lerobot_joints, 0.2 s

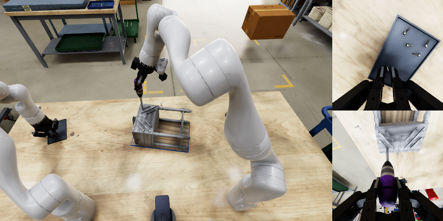R joints 69 36 61 76 -51 77 -113, 495 78 314, 10 37 -92, -97 26 0, 33. L joints -46 44 -18 103 22 36 -29, 441 587 29, 0 0 -100, 69 -72 0, 13. Camera -84 -5 821, 63 -4 -77, -7 -100 0
{"right_j1.pos": 68.9, "right_j2.pos": 35.6, "right_j3.pos": 60.7, "right_j4.pos": 75.5, "right_j5.pos": -51.2, "right_j6.pos": 76.5, "right_j7.pos": -112.8, "right_grip.pos": 39, "left_j1.pos": -46.2, "left_j2.pos": 44.0, "left_j3.pos": -18.4, "left_j4.pos": 103.2, "left_j5.pos": 21.9, "left_j6.pos": 36.0, "left_j7.pos": -29.0, "left_grip.pos": 15}

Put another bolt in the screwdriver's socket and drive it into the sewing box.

{"right_j1.pos": 69.0, "right_j2.pos": 35.8, "right_j3.pos": 60.6, "right_j4.pos": 76.3, "right_j5.pos": -51.4, "right_j6.pos": 75.7, "right_j7.pos": -112.4, "right_grip.pos": 26, "left_j1.pos": -46.1, "left_j2.pos": 44.0, "left_j3.pos": -18.2, "left_j4.pos": 104.0, "left_j5.pos": 22.0, "left_j6.pos": 35.4, "left_j7.pos": -29.2, "left_grip.pos": 15}
